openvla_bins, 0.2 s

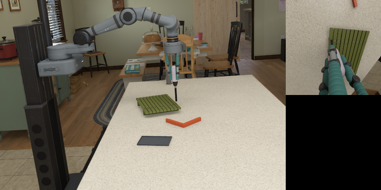R 180 -104 1901, 8 96 27, -52 27 -81, 33. Base. Camera 631, -8 -96 -27

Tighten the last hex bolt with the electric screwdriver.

129 128 128 128 128 128 0 128 128 128
